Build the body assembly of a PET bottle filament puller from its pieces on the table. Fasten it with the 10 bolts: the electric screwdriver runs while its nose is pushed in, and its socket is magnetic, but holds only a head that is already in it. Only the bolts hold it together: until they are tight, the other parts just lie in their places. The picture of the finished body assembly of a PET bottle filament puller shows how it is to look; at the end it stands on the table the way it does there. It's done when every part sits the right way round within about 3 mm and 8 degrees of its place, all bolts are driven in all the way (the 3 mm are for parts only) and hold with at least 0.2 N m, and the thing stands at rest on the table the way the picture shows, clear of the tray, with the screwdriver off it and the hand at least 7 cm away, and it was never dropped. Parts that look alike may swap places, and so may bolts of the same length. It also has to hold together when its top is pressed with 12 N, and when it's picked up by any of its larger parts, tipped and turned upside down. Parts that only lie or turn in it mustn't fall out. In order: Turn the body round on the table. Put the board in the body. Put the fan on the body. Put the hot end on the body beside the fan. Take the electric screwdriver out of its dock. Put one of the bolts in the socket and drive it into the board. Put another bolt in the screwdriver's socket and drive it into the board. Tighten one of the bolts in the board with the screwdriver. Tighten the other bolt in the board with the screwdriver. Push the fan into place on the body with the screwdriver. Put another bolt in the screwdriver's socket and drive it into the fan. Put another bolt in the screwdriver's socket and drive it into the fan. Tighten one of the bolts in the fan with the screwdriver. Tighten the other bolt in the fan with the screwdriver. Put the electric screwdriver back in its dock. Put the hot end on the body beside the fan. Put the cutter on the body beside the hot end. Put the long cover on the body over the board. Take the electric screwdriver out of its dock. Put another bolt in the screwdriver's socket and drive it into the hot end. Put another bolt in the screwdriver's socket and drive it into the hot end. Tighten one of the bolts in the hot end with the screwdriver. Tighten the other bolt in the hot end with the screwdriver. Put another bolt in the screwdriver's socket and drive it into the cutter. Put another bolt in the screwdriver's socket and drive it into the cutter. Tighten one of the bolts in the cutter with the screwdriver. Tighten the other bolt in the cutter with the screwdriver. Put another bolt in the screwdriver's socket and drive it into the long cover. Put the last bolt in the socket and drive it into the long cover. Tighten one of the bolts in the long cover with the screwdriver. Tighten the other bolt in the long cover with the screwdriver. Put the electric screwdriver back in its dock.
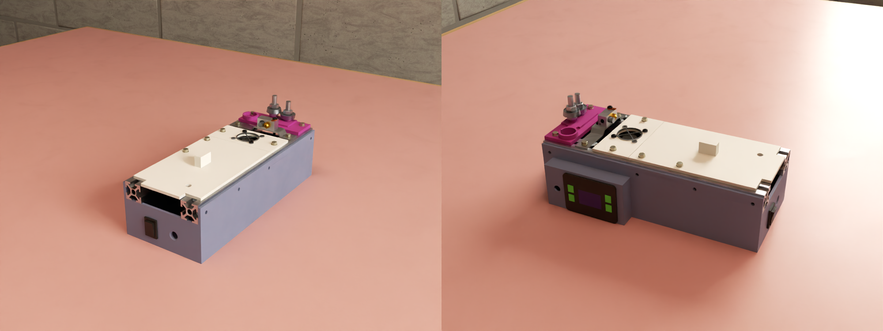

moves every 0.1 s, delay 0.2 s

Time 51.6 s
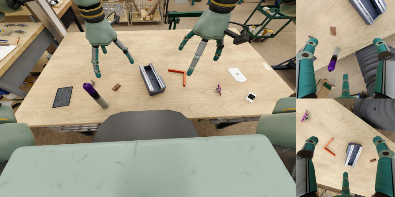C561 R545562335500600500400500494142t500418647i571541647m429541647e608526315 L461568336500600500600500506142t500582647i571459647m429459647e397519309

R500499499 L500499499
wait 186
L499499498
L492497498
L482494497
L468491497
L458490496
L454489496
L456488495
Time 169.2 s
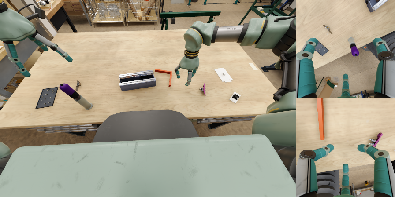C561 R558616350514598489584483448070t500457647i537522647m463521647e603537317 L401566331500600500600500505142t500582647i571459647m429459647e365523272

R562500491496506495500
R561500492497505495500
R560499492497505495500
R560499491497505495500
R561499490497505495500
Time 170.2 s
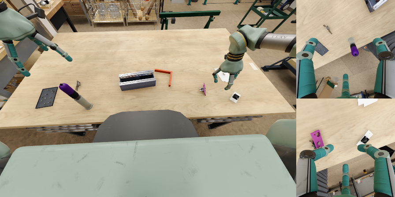C561 R614616342524594475570466438070t500457647i537522647m463521647e625536296 L401565331500600500600500505142t500582647i571459647m429459647e365523273

R546500491498504496500
R534500493499502497500
R523499496499502497500
R512498498
hold
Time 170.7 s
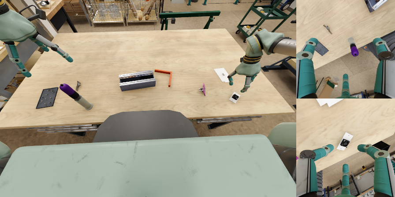C561 R636620338528591470563459434070t500457647i537522647m463521647e628543290 L400568333500600500600500504142t500582647i571459647m429459647e363525275

hold
hold
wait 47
R504500494
R510503487500499500500
R518506480e511509482
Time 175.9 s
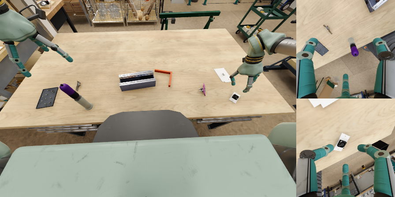C561 R637620338529591469562458434070t500457647i537522647m463521647e628543290 L400568333500600500600500504142t500582647i571459647m429459647e363525275

R523509476500498500500
R522514477
R516519483
R509520490
R503517496
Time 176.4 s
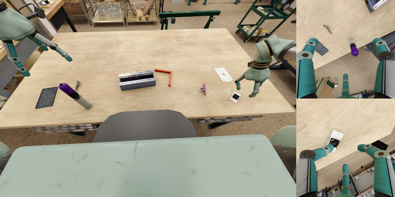C561 R646621331530591470564458436070t500457647i537522647m463521647e635543283 L401565331500600500600500505142t500582647i571459647m429459647e365523273

R500511498
R499508499
R498504500
R496501503
R494499505
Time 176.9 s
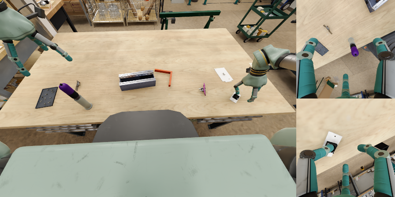C561 R648628329530591470564458436070t500457647i537522647m463521647e635546282 L401565331500600500600500505142t500582647i571459647m429459647e365523273

R493499506
R494500504
R494500503
R495502503
R494503503
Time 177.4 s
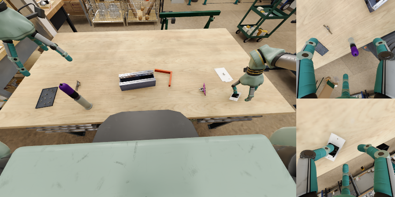C561 R646629331530591470564458436069t500458646i537522647m463521647e634547284 L401565331500600500600500505142t500582647i571459647m429459647e365523273

R495504503t500498500
R496505502t500496501
R497507501t500495501
R497507501t500493502
R496506503t500491502
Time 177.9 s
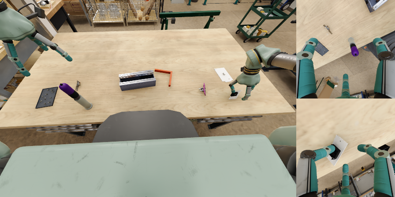C561 R643630334530591471564458436066t500462645i537522647m463521647e632547287 L401565331500600500600500505142t500582647i571459647m429459647e365523273

R493505506t500489502
R491499509t500497500
R490491509t500502500
R490482508
R490475507t500503500
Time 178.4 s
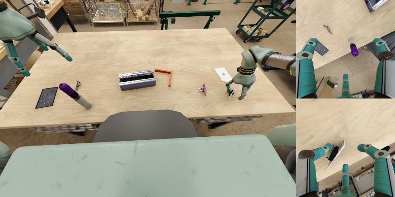C561 R641632336530591470564458436072t500453647i537522647m463521647e630548290 L401565331500600500600500505142t500582647i571459647m429459647e365523273

R486474510
R480477516
R479483518
R482487515
R488492508
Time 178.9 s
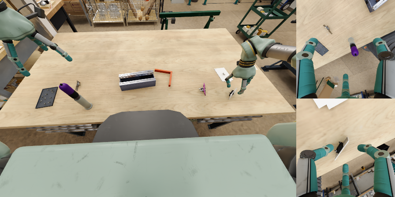C561 R635623341530591470564458436070t500457647i537522647m463521647e628544294 L401565331500600500600500505142t500582647i571459647m429459647e365523273

hold
hold
hold
R500498499
hold
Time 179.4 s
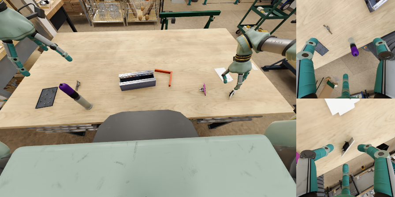C561 R630620345530591470564458436070t500457647i537522647m463521647e625542297 L401565331500600500600500505142t500582647i571459647m429459647e365523272

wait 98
R500499499500499500500
R501498498501495503500
R502497496501490507500
R504496494502483512500
R506495492502477515500
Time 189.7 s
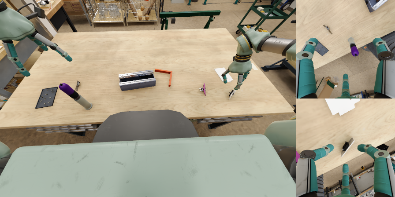C561 R630620345530591471566458437070t500457647i537522647m463521647e625542297 L401565331500600500600500505142t500582647i571459647m429459647e365523273

R507495491504471518500
R508494491505467519500
R508494490507464519500
R508494490508463518500
R508495490510463516500
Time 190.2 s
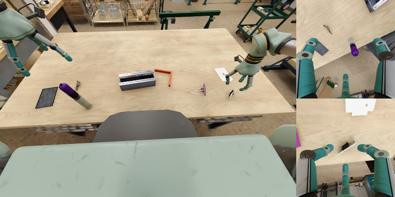C561 R632619343516597484592479466070t500457647i537522647m463521647e633542285 L401565331500600500600500505142t500582647i571459647m429459647e365523273

R508495490511464515500
R507495491512467513500
R506495492511471510500
R504496494509477507500
R503497495507484505500
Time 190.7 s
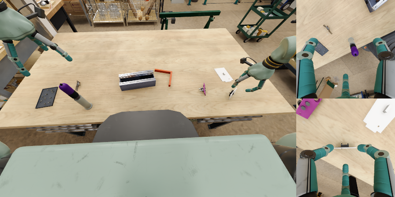C561 R635617340494600502598505521070t500457647i537522647m463521647e640546269 L401565331500600500600500505142t500582647i571459647m429459647e365523273

R502498497504491503500
hold
hold
hold
R499498498500500500500
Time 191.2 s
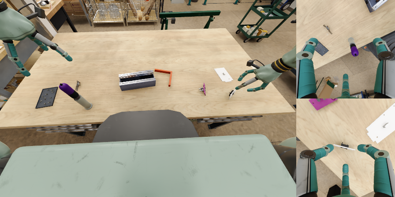C561 R637616338485598509589509545070t500457647i537522647m463521647e642547263 L401565331500600500600500505142t500582647i571459647m429459647e365523273

hold
R499498499
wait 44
R496501500
R488505502
R481511504
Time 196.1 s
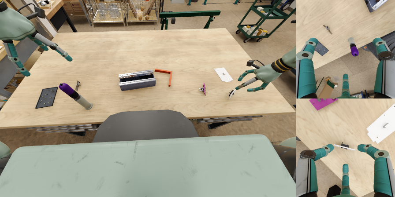C561 R636616338485598509589509545070t500457647i537522647m463521647e642547263 L401565331500600500600500505142t500582647i571459647m429459647e365523273

R479517505
R481521504
R488521503
R492518502
R494511503
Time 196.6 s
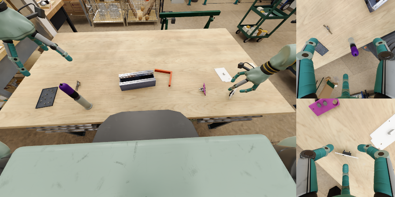C561 R630623340485599509589509545070t500457647i537522647m463521647e641548266 L401565331500600500600500505142t500582647i571459647m429459647e365523273

R492506505
R491502506
R490501506
R490500505
R491500504
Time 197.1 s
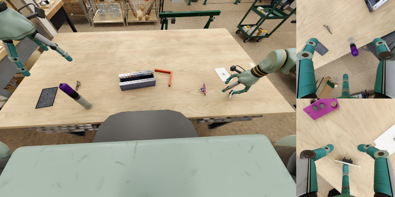C561 R626629343485598509589509544070t500457647i537522647m463521647e640549270 L401565331500600500600500505142t500582647i571459647m429459647e365523273

R491502504
R492501504
R493497504
R495490502
R498483501
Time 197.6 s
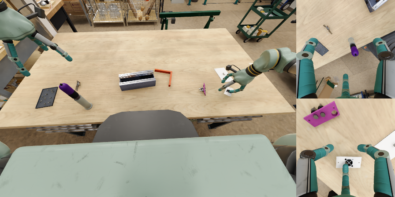C561 R622630345485598509589509545070t500457647i537522647m463521647e639549273 L401565331500600500600500505142t500582647i571459647m429459647e365523273

R502478498
R508475495
R516477491
R525481488
R528487487
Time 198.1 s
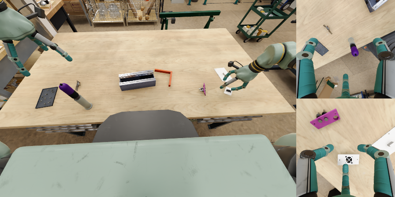C561 R623622345485598509589509545070t500457647i537522647m463521647e640547270 L401565331500600500600500505142t500582647i571459647m429459647e365523273

R524491489
R516494492
hold
R502497497
hold
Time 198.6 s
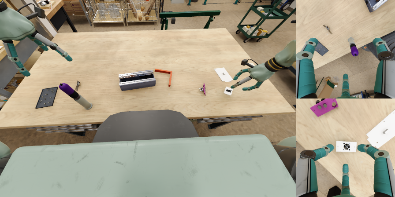C561 R632617341485598509589509545070t500457647i537522647m463521647e641547265 L401565331500600500600500505142t500582647i571459647m429459647e365523273

hold
hold
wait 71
R499500499501502498500t500495500i505502500m496503500
R497501498503507496500
R496503497505514492500t500493500i506503500m494504500
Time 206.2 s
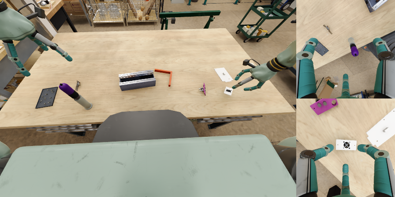C561 R633617340485598509589509544070t500457647i537522647m463521647e642547265 L401565331500600500600500505142t500582647i571459647m429459647e365523273

R495505496508520489500
R494507496511524487500
R493508496514527487500
R493509496516527488500
R493508497516524490500
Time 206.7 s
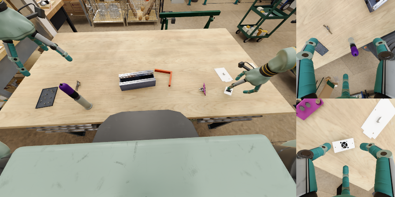C561 R632620340505598521598491519084t500450647i543525647m457525647e643549259 L401565331500600500600500505142t500582647i571459647m429459647e365523273

R494506497513519492500
R495504498510514494500
R497502498507509496500
hold
hold
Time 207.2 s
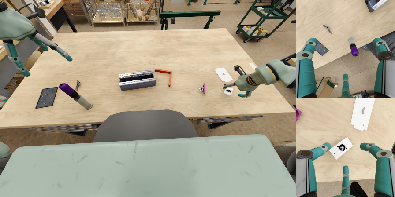C561 R630623339527589536596477485084t500449647i543525647m457525647e643551257 L401565331500600500600500505142t500582647i571459647m429459647e365523273

hold
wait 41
R499499501
R494500507e497495514
R488502514
R485506518
